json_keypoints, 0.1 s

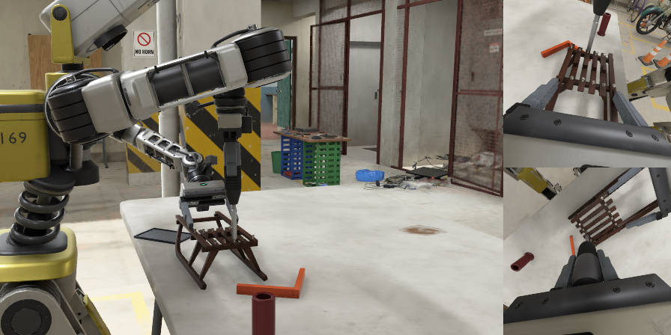R 358 -26 256, 2 -1 -100, 34 94 0, 37. L 347 104 107, 3 -85 -52, -100 -3 0, 103. Base. Camera 22 -1134 447, 32 93 -16, 95 -32 0
{"right": {"points": [355.2, -25.0, 375.5, 348.0, -52.7, 255.5, 367.6, 1.0, 255.6]}, "left": {"points": [343.4, 206.4, 169.2, 285.4, 102.0, 106.6, 408.2, 106.0, 106.9]}, "base": [0.0, 0.0, 0.000]}

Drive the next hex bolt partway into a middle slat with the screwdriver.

{"right": {"points": [355.7, -25.2, 374.8, 350.6, -47.1, 254.6, 366.7, -2.7, 255.1]}, "left": {"points": [343.3, 206.8, 165.7, 285.2, 103.2, 102.0, 408.0, 107.1, 102.1]}}
